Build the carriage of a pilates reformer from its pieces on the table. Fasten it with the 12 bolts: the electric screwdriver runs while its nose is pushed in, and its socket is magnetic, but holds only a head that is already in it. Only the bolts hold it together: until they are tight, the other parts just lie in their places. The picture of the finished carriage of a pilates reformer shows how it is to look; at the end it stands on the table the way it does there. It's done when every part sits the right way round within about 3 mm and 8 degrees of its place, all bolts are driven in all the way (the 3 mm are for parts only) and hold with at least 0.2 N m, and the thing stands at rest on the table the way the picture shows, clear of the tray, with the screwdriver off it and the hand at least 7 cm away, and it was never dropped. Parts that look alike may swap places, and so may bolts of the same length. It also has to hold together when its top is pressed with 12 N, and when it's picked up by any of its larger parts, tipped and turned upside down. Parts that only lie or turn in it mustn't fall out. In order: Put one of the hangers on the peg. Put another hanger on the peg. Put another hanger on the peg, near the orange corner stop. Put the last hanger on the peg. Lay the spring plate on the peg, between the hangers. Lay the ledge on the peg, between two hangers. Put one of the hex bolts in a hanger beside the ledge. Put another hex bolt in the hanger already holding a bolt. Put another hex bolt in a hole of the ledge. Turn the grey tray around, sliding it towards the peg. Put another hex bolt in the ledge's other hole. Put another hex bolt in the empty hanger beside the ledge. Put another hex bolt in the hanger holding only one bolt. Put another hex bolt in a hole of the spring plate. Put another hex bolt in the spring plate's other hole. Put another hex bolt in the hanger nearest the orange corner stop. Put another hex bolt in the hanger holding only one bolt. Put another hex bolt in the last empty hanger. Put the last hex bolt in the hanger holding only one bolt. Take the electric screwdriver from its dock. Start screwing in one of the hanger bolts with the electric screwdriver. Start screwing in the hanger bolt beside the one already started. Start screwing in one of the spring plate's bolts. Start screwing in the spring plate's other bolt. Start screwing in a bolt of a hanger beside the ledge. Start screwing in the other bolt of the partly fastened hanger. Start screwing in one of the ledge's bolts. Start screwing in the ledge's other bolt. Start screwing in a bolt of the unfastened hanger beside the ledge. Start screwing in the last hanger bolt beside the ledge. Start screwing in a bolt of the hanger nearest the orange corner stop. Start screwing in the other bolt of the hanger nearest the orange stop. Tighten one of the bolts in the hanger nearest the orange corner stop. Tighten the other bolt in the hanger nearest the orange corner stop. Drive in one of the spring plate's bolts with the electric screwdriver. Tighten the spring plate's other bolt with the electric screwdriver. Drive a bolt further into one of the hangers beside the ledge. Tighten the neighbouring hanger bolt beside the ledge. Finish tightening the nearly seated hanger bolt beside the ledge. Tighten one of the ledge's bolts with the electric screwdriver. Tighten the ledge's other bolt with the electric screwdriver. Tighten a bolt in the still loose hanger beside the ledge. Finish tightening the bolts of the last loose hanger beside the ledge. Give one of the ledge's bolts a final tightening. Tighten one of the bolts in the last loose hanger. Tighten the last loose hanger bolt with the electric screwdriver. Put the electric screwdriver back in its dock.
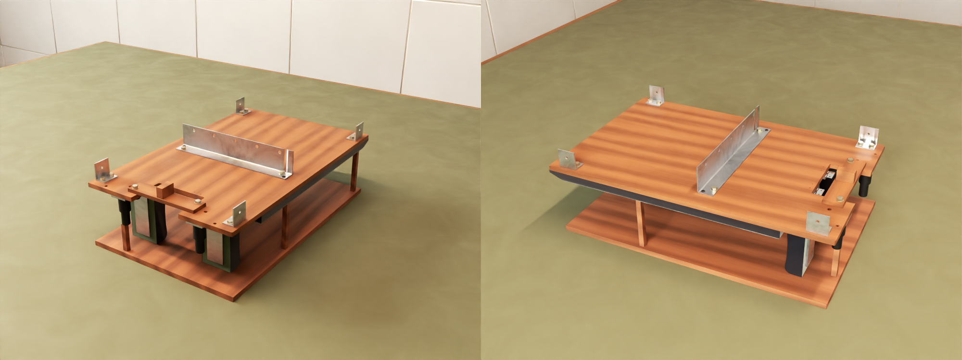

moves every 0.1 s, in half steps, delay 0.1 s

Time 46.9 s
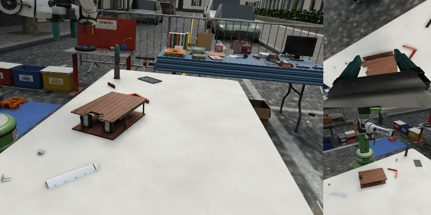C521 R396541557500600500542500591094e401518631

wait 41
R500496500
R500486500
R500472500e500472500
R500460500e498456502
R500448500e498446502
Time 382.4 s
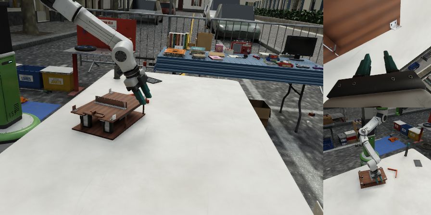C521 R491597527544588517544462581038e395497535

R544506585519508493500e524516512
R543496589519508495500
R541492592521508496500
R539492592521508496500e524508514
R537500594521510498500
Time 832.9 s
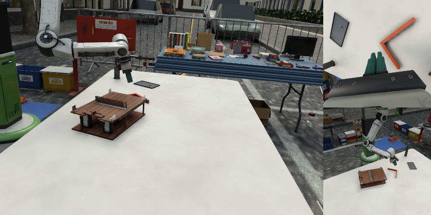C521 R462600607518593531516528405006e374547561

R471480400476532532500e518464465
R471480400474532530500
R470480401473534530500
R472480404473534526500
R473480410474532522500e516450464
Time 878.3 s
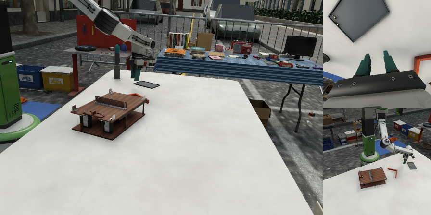C521 R466609654492600502556506418038e438521582

R520514593499466492500
R519514591499468494500
R517514586501470494500
R514512573501474494500
R509508552501480494500
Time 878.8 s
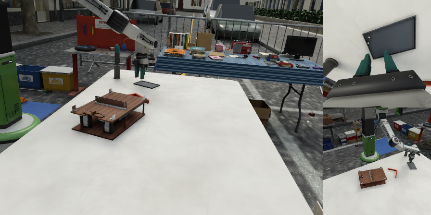C521 R471613676497600500577502437038e446522607

R507504532501488496500
R504502513
hold
hold
hold
hold
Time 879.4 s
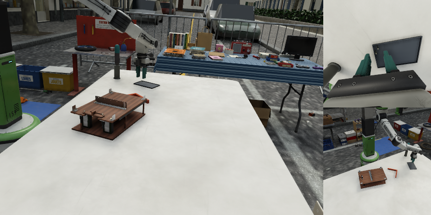C521 R473615686500600500585500447038e447522616

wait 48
R500498500500500500469
R498500500
R496504499
R492510497
R491514494
R492514497
R496512499
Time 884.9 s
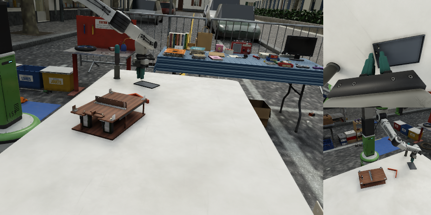C521 R472617686500600500585500447013e447523615

R498510500
R498506498
R500504498
hold
hold
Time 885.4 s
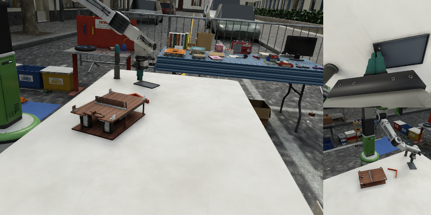C521 R472619685500600500585500447004e446524615

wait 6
R500500500
R500504500
hold
R498504500
R498504502
R500504502
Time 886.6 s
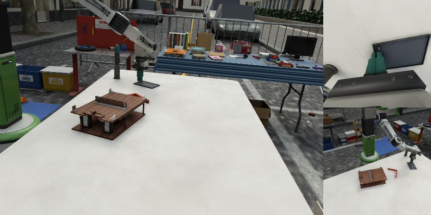C521 R472620685500600500585500447004e446525616

R500504500
R500504500
R500500500
hold
hold
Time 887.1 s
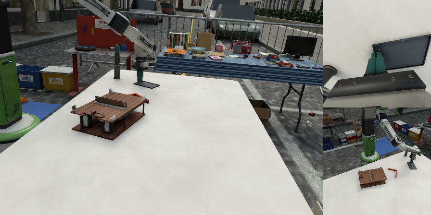C521 R472621685500600500585500447004e446525616

hold
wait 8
R498500498
R499500494
R500498488
R500498486
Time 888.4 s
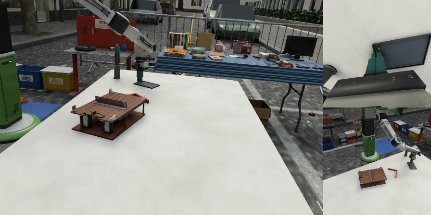C521 R472621685500600500585500447004e446525616

R499500484
R499500484
R501500484
R501500484
R501500484
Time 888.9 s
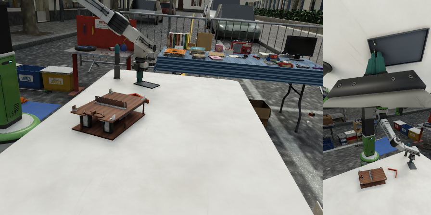C521 R472621681500600500585500447004e445525611

R501500484
R501500482
R499500482
R499500484
R496500487
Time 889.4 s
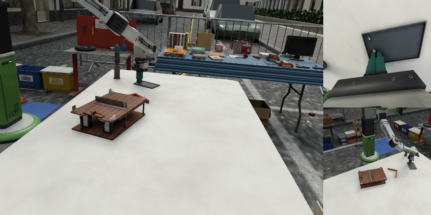C521 R472621676500600500585500447004e445525607

R495500491
R497498493
hold
hold
R500500500
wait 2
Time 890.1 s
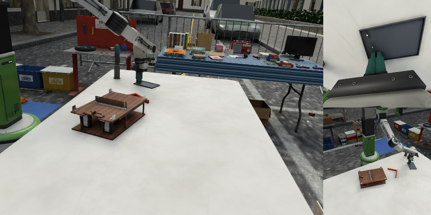C521 R471621674500600500585500447004e444524605

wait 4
R500498500
R500496500
R500492500
R498486498
R498480498500500500534
R500476500
R500476500
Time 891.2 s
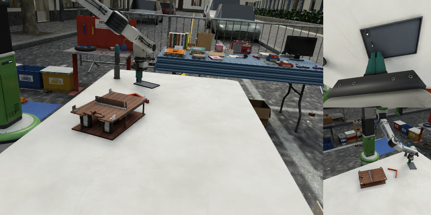C521 R471619673500600500585500447004e445523604

R500480500
R500488500
R500494500
hold
hold
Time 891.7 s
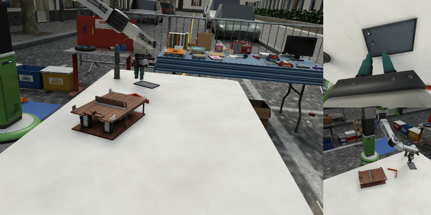C521 R471614674500600500585500447034e446521602

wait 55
R498500502500500500469
R501500506
R504502511
R507504519
R509506528
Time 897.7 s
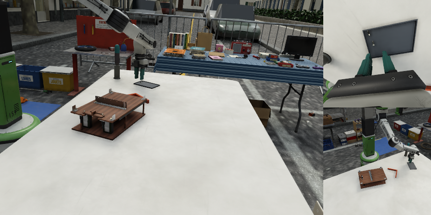C521 R471614675500600500585500447027e446521604

R511506532
R512506535
R512508535
R510510534
R508512526
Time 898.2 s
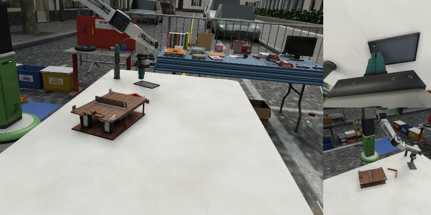C521 R474616683500600500585500447004e447522614

R503512517
R501512508
R502508502
hold
R500500500
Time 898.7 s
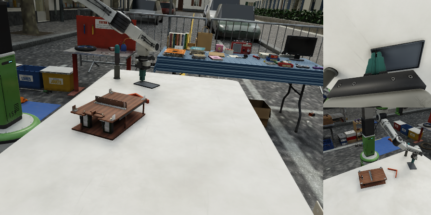C521 R476619687500600500585500447004e447524619

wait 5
R500500500
R502500502
R502502502
hold
R500504500
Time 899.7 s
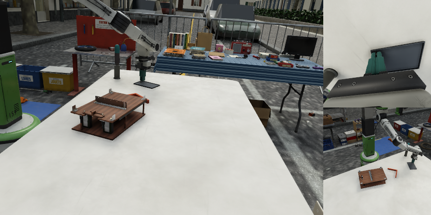C521 R476620688500600500585500447004e447524620

R500504500
R498504500
R498504500
R500504500
R500500500
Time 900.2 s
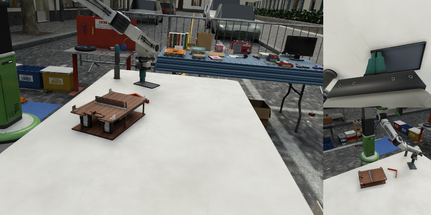C521 R476621688500600500585500447004e446524620

hold
hold
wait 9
R500500498
R501500494
R504500490
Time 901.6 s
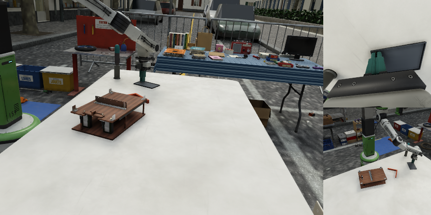C521 R476621688500600500585500447004e446524620

R506500489
R508502489
R508502487
R508502487
R508502487
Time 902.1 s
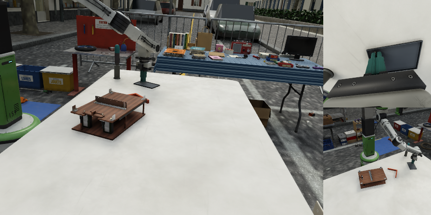C521 R478621685500600500585500447004e446524618

R508502487
R508502487
R506502487
R502502486
R500502488
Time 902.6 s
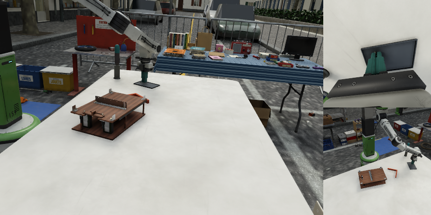C521 R480621682500600501585500447004e446524616

R499502492
R499502494
hold
hold
hold
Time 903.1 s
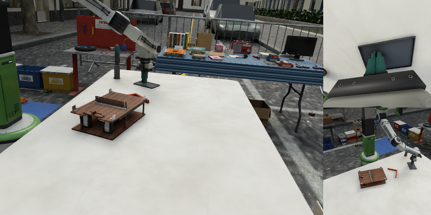C521 R480621680500600501585500447004e446524614

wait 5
R500498500
R500496500
R500490502
R500484502500502500534
R500478502
R500474500
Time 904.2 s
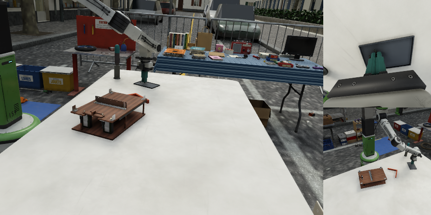C521 R480619680500600500585500447004e447523613

R500478500
R500484500
R500490500
hold
hold
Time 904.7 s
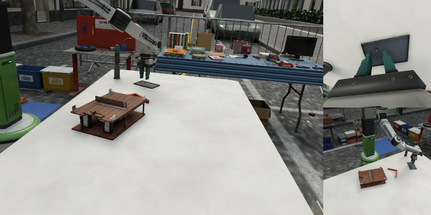C521 R480614680500600500584500446038e448520612

hold
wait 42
R500496500
R500490500
R500482500502498500500
R500478500509494497500
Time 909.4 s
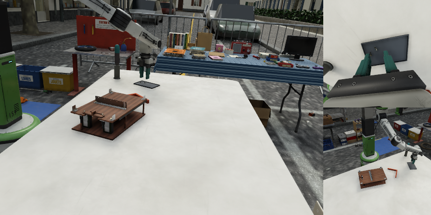C521 R480613680500600500584500446038e448520611

R502478502517492495500
R504488503530488491500
R505496505541484487500
R505502507547480486500
R503504509549478484500
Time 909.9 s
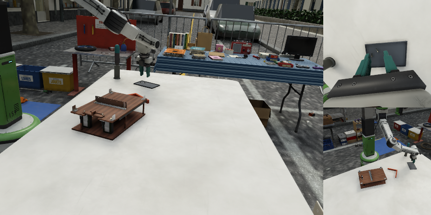C521 R480609681507596526590505457038e444522598

R501506506551478485500
R499506506551478485500
R499504506549480484500
R501502504549482484500
R501502504547482484500
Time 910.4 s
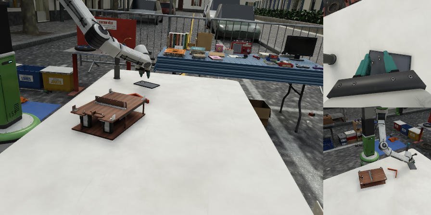C521 R481611682510573568598506479038e424540585

R499502504543482485500
R498502502535486488500
R498500502524490492500
R498500502511494496500
hold
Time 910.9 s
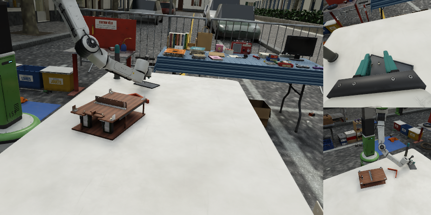C521 R481611683507548587600500492038e409554593

hold
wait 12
R500500500500500500473
R500506500
R500510500
R500510502
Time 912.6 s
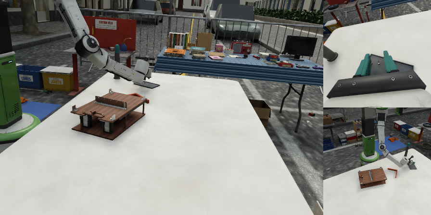C521 R481612683506547588600500493038e409554594

R500510502
R498510502
R498510500
R500510500
R500510498
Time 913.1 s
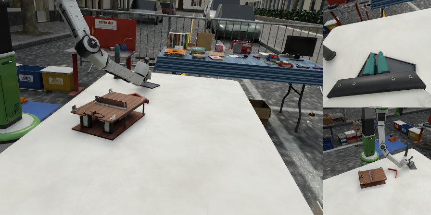C521 R481615683506547588600500493011e410555596

R500510498
R500510500
R500510500
R500508500
R500506500
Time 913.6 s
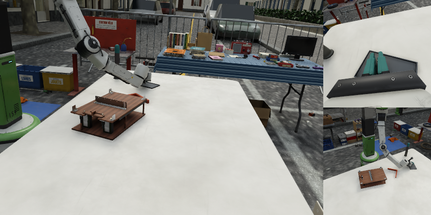C521 R481618683506547588600500493011e410555598

R498504500
R498504500
R500504500
R500504502
R500504502
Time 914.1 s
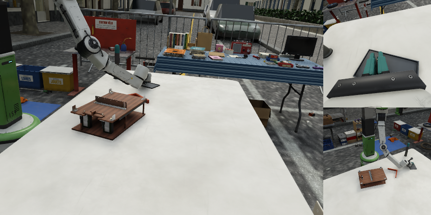C521 R481619683506547588600500493011e410555599

R500504500
R500500500
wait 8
R500498500
R500496500500500500489
hold
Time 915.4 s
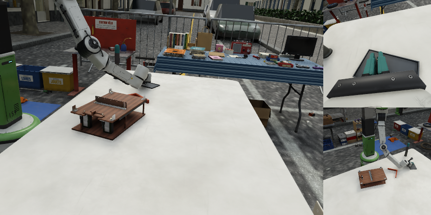C521 R481619683506547588600500493011e410555599

hold
hold
hold
hold
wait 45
R500496498
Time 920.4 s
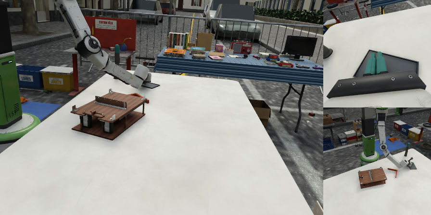C521 R481619683506547588600500493006e410555599

R500488498
R501478496
R500466490498498498500
R501462470493492495500
R499464445489488492500
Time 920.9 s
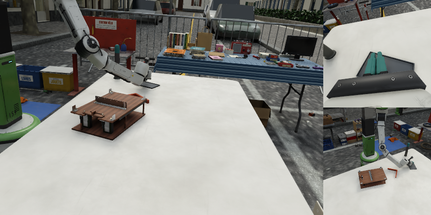C521 R481613681506548587600498494006e409555595

R499470425484484487500
R500478409480480484500
R499484398478478484500
R498488396478476484500
R498486396476476484500
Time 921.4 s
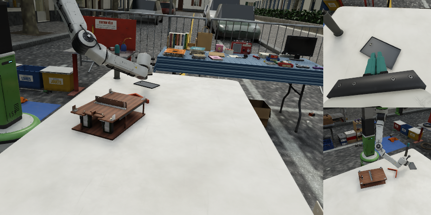C521 R481607658500562578598486512006e410547579

R498484396476478484500
R500484394477478482500
R502486397479478482500
R502486397478478484500
R502484397476478484500
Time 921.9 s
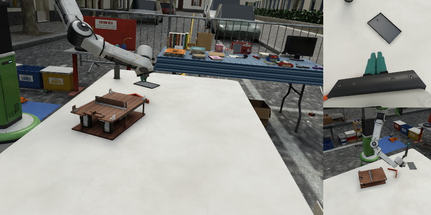C521 R480604632497576565591476533006e409535564

R502484397476478484500
R502486397476478484500
R502486397477478482500
R502484395477478482500
R502482395478478484500
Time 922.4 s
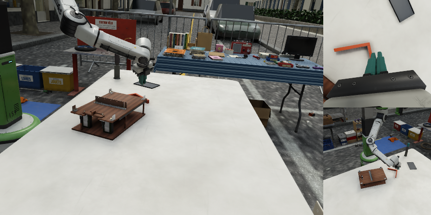C521 R480599602500590544576472559006e407523552

R501484399478478484500
R500484396477478482500
R500482394477478482500
R504480395476478484500
R508478396476480484500e475472477
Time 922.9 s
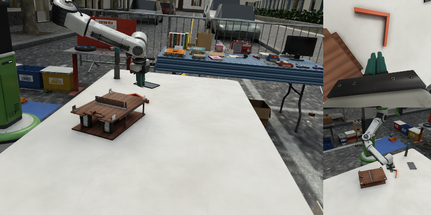C521 R480595573508597525557475578006e400513543

R507478402478480484500
R504482409480482484500
R502488427484486487500
R501496447489490492500
R501500470493492495500
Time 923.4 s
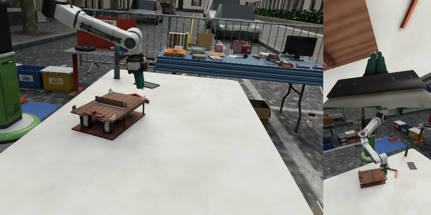C521 R482590551517598510542483589006e394507537

hold
R500500498
R500500500
hold
hold
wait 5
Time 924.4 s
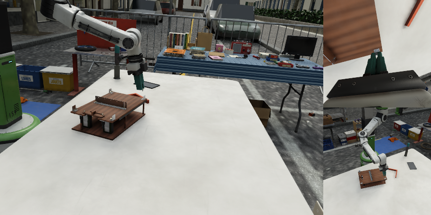C521 R482591547519598508538485591006e393506537

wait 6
R500502500
R500506500
R500510500
R500510500
R498510500
R500510500
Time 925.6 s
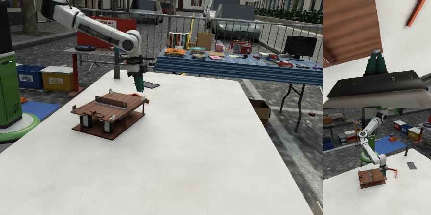C521 R482592547519598508538485591006e393507537

R500510500
R500510500
R500508500
R500508500
R500510500
